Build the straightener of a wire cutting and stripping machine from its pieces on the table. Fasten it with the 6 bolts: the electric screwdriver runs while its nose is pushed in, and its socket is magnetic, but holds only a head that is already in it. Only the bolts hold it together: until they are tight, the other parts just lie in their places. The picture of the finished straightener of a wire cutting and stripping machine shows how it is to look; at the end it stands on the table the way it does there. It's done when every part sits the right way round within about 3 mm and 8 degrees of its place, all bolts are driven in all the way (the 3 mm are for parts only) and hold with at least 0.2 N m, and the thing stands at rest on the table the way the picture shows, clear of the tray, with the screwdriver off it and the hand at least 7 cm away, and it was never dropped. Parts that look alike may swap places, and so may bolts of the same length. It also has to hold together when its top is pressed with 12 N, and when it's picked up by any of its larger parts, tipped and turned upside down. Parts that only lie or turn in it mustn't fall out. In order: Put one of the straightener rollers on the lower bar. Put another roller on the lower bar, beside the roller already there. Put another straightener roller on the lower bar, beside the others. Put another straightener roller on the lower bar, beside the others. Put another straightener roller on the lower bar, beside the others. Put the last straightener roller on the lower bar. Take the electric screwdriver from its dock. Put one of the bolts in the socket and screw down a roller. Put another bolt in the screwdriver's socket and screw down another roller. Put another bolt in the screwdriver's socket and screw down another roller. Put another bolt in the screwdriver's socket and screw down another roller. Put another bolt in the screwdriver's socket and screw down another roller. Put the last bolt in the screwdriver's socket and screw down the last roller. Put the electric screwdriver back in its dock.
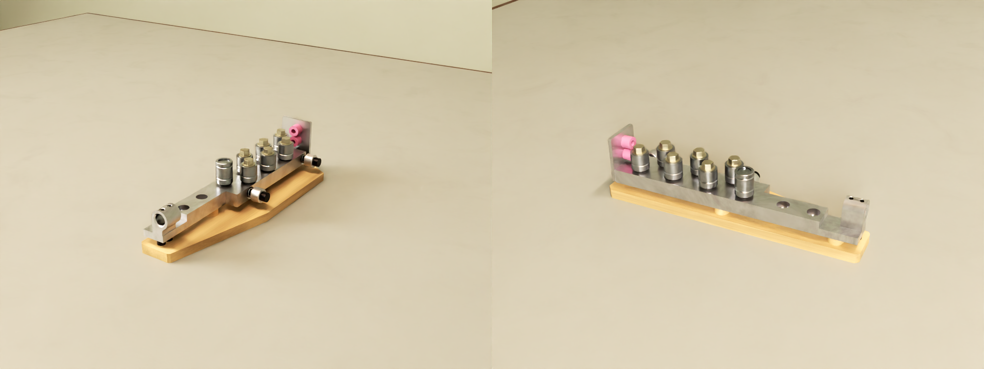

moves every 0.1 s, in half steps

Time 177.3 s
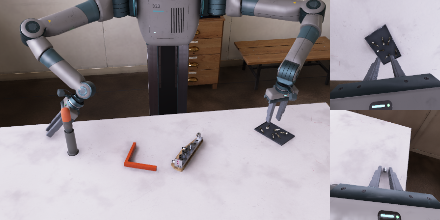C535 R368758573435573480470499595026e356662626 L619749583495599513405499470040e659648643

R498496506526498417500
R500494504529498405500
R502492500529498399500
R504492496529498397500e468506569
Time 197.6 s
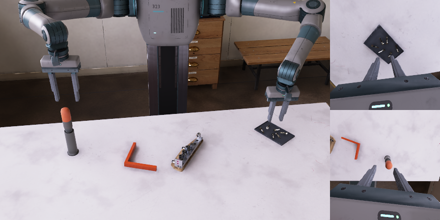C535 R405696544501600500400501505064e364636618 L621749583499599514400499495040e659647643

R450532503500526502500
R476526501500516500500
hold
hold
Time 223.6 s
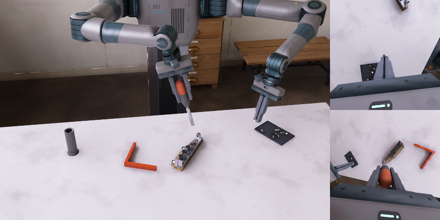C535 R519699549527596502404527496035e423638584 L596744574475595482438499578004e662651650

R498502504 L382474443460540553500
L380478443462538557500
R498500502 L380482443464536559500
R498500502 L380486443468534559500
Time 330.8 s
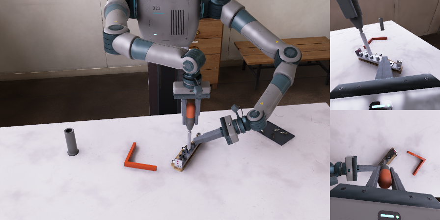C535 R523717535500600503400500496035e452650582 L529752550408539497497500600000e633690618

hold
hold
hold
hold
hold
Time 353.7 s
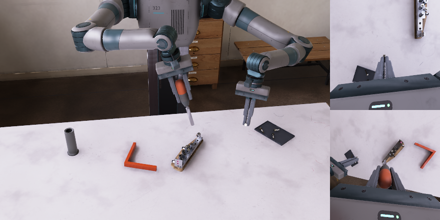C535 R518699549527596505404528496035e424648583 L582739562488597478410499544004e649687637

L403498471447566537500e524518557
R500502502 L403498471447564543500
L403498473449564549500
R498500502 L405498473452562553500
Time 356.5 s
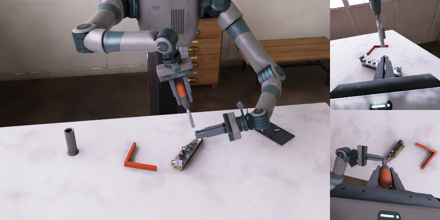C535 R519702549527596505404528496035e424649583 L530743550404527496496500600004e624721633

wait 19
R498498504
R502508504
R504518504
R508526502
R508526502
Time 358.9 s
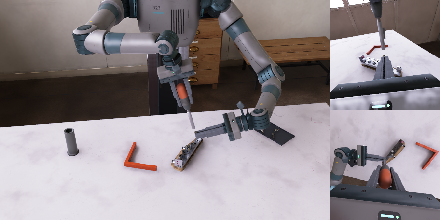C535 R520704549527596505404528496035e425651583 L530743550404527496496500600004e624721633

R506520502
R504514504
R502508504 L500496502
R500504504
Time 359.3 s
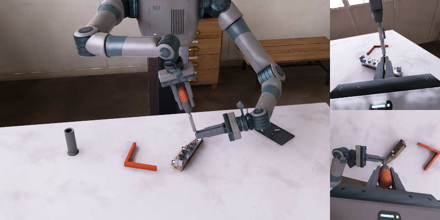C535 R521708549527596505404528496035e425653583 L530743550404527496496500600004e624721633

R500502504
R502500504
R502502504
R502502504
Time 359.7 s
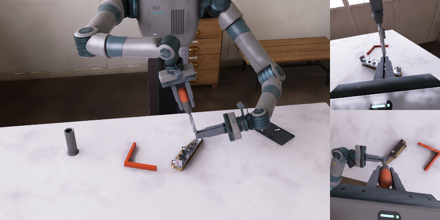C535 R521708549527596504404528496035e426653583 L530744550404528496496500600004e624721633

R502506502
R502508502 L496494502
R502510502
R502512504
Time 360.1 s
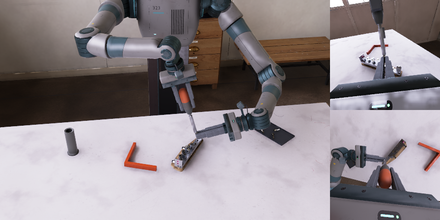C535 R522709549527596505404527496035e426653583 L531744550404528496496500600004e624721633

R502512504
hold
hold
R500504502
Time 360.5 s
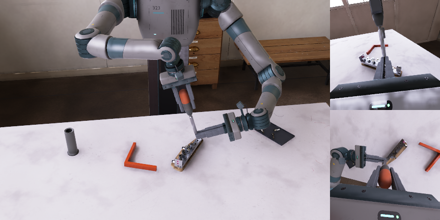C535 R522710549528596504404528496035e426654583 L530744550404528496496500600004e624721633

hold
hold
R498500504
R496498502
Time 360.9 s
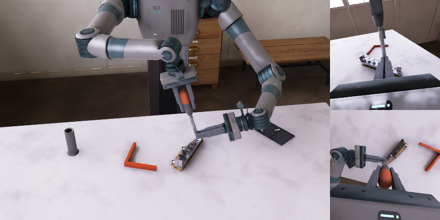C535 R522710549527596504404527496035e427654583 L530744550404528496496500600002e624721633

R496494504
R496494502
R496494504
hold
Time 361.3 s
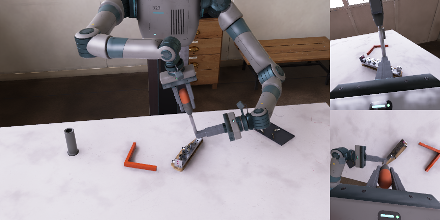C535 R522709549528596505404528496035e426654583 L530743550404527496496501600000e624721633

hold
hold
hold
hold
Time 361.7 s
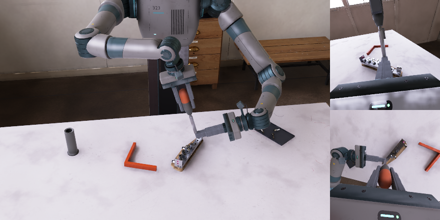C535 R522709549528596504404528496035e426654583 L530743550404528496496500600000e624721633

hold
hold
hold
hold
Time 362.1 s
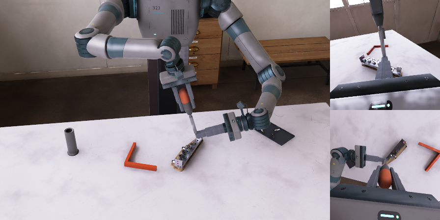C535 R522709549527596504404528496035e426654583 L530743550404527496496500600000e624721633

hold
hold
hold
hold
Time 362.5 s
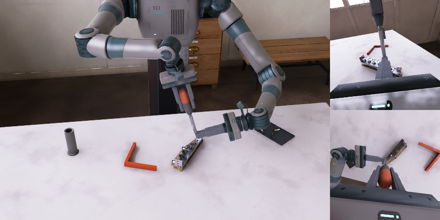C535 R522709549527596504404528496035e426654583 L530743550404527496496500600000e624721633

hold
hold
hold
hold
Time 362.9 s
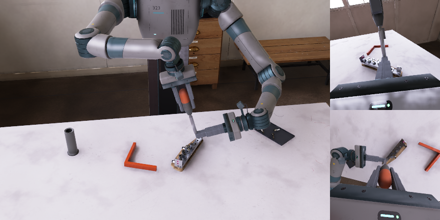C535 R522709549527596505404528496035e426654583 L530743550404527496496500600000e624721633

hold
hold
hold
hold
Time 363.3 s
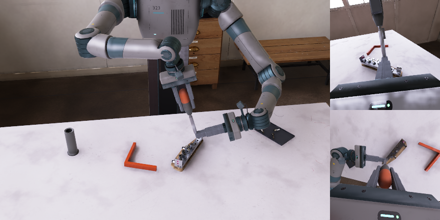C535 R522709549527596504404528496035e426654583 L530743550404527496496500600000e624721633

hold
hold
hold
hold
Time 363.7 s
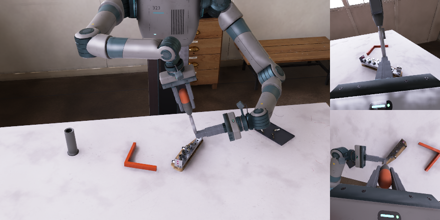C535 R522709549527596505404528496035e426654583 L530743550404527496496500600000e624721633

hold
hold
hold
hold
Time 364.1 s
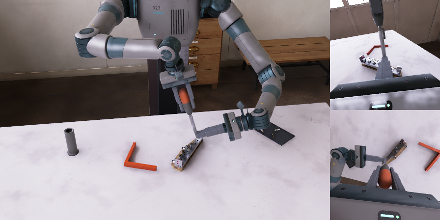C535 R522709549527596504404528496035e426654583 L530743550404527496496500600000e624721633

hold
hold
hold
hold
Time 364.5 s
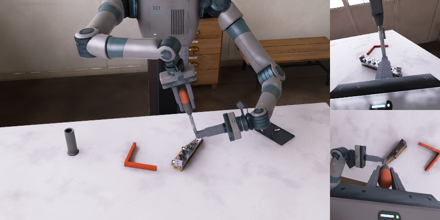C535 R522709549527596504404528496035e426654583 L530743550404527496496500600000e624721633

hold
hold
hold
hold
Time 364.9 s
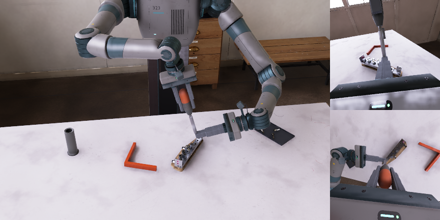C535 R522709549527596504404528496035e426654583 L530743550404528496496500600000e624721633

hold
hold
hold
hold
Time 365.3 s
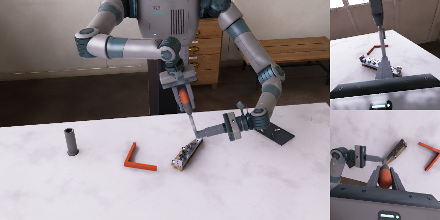C535 R522709549527596505404528496035e426654583 L530743550404527496496500600000e624721633

hold
hold
R498496502
hold
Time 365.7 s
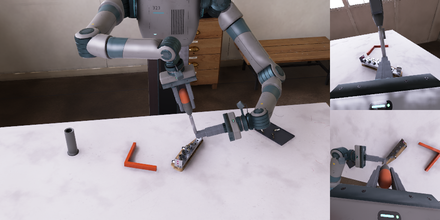C535 R522709549527596505404528496035e426654583 L530743550404527496496500600000e624721633

hold
hold
hold
hold
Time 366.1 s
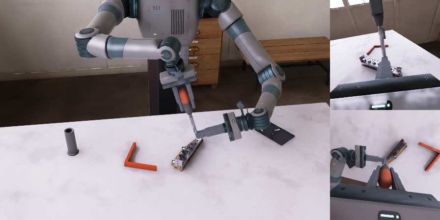C535 R522709549527596505404528496035e426654583 L530743550404527496496500600000e624721633

hold
hold
L498498502500500500516
hold
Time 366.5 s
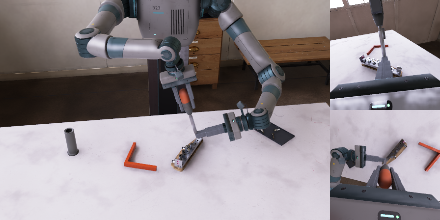C535 R522709549527596505404528496035e426654583 L530743550404527496496500600000e624721633

hold
hold
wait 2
R496494502
R486490502
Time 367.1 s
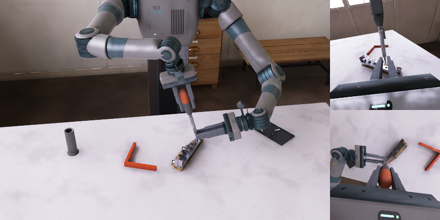C535 R522710549527596505404528496035e426654583 L530743550404527496496500600016e624721633

R474486499 L498500504
R462484483 L496512504500500492500
R453488465 L496524504500500484484
R450492445 L496532502501500478500
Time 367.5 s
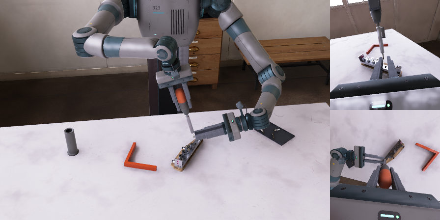C535 R517708547527596505404528496035e423653583 L530745550405530496496500600015e624720633

R448498435 L496534502501500476500
R452502435 L496530502501500482500
R458506439 L496526504
R469512457 L498520504
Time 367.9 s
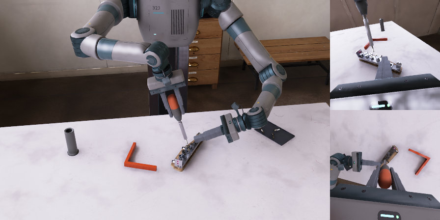C535 R510709537528596505404528496035e422654583 L530750550408539496496500600000e625719632

R481518473 L498516504
R490516490 L498512502
L498508502
hold
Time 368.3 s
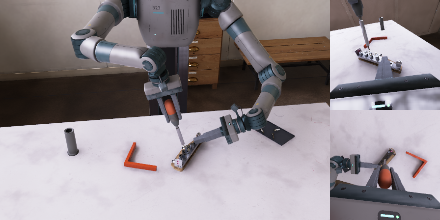C535 R508711534528596505404528496035e422655583 L529752550408540496496501600000e624719632

hold
hold
hold
R498496502
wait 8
L500508504
hold
hold
hold
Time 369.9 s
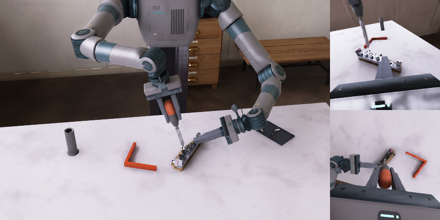C535 R508712534527596505404528496035e422655583 L529752550408539496496501600000e624719632

hold
hold
hold
hold
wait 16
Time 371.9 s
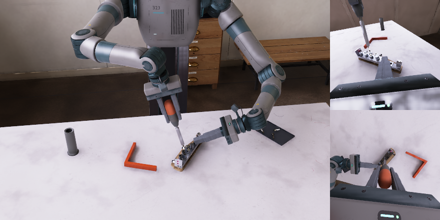C535 R508712534527596505404528496035e422655583 L529752550408539496496501600000e624719632

hold
hold
hold
hold
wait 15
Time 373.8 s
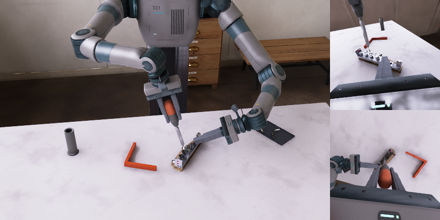C535 R508712534527596505404528496035e422655583 L529752550408539496496501600000e624719632

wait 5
R498498502
R498502500
R498504500
R498506500
R498506500
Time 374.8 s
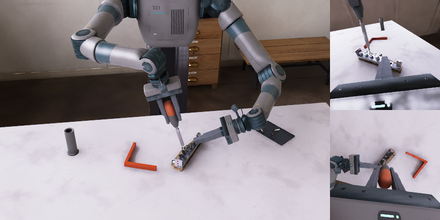C535 R508713533527596505404528496035e422656583 L529752550408539496496501600000e624719632

hold
R498504502
R498502502
hold
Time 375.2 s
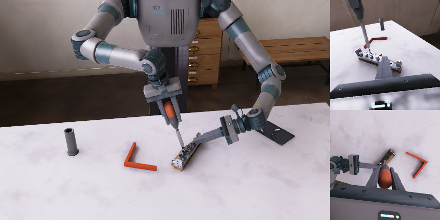C535 R508714533528596505404528496035e422656583 L529752550408539496496501600000e624719632

R496500500
hold
R498500502500500502500
R502498502500500506500
